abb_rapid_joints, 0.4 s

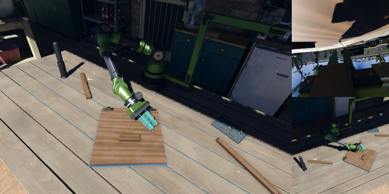R joints 48 68 65 120 2 25 72, 360 217 56, 2 87 -50, -100 2 0, 20. Camera 792 431 593, -67 -40 -62, -57 82 8
MoveAbsJ [47.7,67.5,65.2,119.5,1.7,24.8,72.2], vmax, fine, tool0;
g_MoveTo 20.0;

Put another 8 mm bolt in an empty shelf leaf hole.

MoveAbsJ [48.5,68.7,65.4,120.7,2.7,22.1,72.4], vmax, fine, tool0;
